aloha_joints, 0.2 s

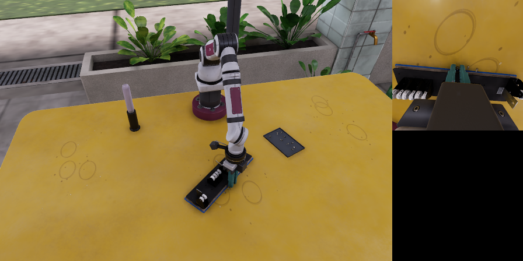R joints 2 51 90 -11 45 -54, 450 -13 12, 0 1 -100, 65 -76 -1, 11. Camera 1053 -237 860, -73 11 -68, 18 98 -2
[0.030, 0.891, 1.577, -0.197, 0.785, -0.949, 0.14]

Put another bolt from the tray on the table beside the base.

[0.030, 0.872, 1.580, -0.203, 0.804, -0.954, 0.14]
